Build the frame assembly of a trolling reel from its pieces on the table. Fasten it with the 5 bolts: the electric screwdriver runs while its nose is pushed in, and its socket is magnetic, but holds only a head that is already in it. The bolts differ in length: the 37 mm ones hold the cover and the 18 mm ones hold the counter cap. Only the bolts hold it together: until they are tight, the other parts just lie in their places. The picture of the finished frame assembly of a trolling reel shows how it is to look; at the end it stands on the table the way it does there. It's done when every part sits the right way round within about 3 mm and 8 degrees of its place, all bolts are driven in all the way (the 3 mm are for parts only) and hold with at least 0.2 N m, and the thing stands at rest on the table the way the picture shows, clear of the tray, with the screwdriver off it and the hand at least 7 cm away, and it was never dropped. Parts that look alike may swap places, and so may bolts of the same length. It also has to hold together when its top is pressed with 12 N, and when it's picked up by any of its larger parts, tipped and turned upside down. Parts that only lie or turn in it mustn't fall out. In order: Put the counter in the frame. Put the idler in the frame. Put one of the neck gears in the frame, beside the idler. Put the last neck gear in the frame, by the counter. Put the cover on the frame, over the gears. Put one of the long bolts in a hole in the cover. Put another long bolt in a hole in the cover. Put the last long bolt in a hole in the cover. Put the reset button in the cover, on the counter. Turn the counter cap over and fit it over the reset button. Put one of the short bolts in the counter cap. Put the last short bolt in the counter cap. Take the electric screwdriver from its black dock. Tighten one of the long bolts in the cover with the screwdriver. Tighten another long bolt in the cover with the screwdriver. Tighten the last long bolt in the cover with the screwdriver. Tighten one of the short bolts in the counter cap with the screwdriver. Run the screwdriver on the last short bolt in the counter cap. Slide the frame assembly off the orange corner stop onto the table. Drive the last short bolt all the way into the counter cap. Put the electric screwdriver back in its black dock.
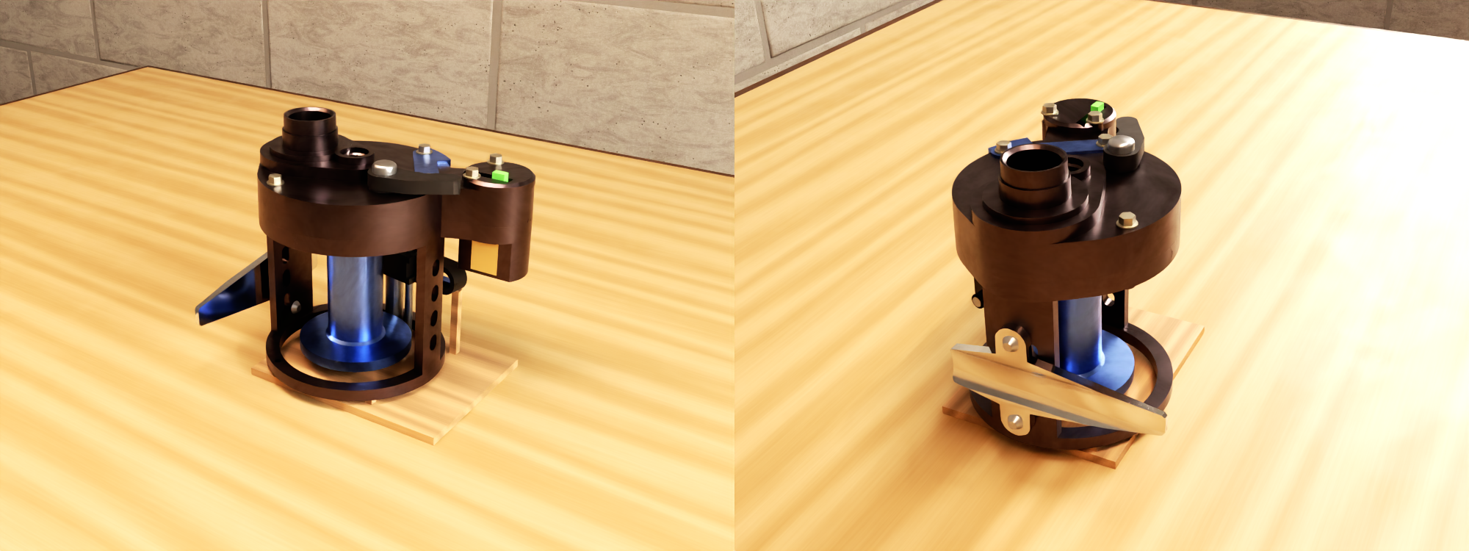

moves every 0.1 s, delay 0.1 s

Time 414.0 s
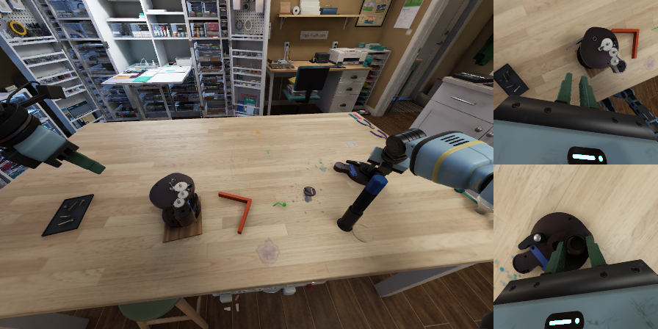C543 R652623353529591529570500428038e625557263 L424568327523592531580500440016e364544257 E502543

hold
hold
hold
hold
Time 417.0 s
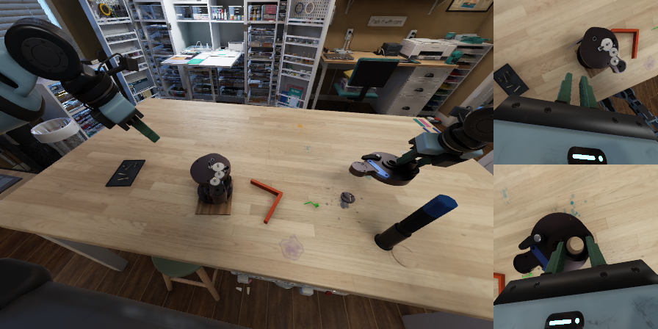C545 R618589337507591541599499486038e633543240 L439566336527592527571500430016e369542275 E510545

R453481507501479501500
R451482505501478501500
R451483503500478501500
R451483503500479501500e489493517
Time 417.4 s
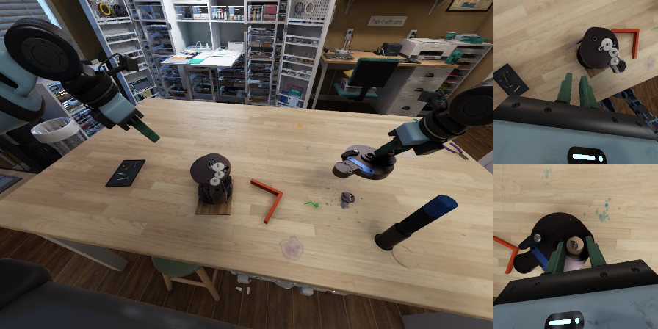C545 R596581339492591541598500519038e629541246 L439566336527592527571500430016e369542275 E510545

R451484504501479501500
R452484504501478500500
R452484503500478501500
R451487503500479501500e481494521
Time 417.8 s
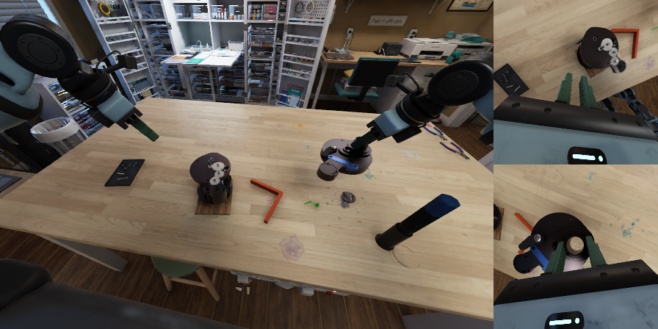C545 R575574341479591536586500551038e623537254 L439565336527592527571500430016e369542275 E510545

R451488503500479501500 Le500500500
R451488503500478501500e476495523
R451492502499478501500 Le501505501
R451484503501478502500
